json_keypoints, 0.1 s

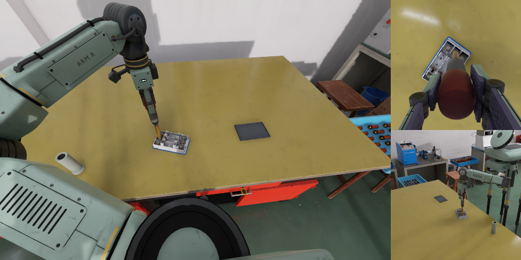R 660 104 223, 0 0 -100, 96 27 0, 36. Base. Camera 232 -8 585, 63 -7 -77, -11 -99 0
{"arm": {"points": [660.4, 104.4, 342.9, 632.8, 96.8, 223.0, 687.1, 112.0, 222.8]}, "base": [0.0, 0.0, 0.000]}

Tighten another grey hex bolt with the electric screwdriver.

{"arm": {"points": [660.5, 105.3, 341.9, 650.4, 102.7, 221.9, 669.7, 108.1, 221.8]}, "base": [0.0, -0.1, 0.000]}
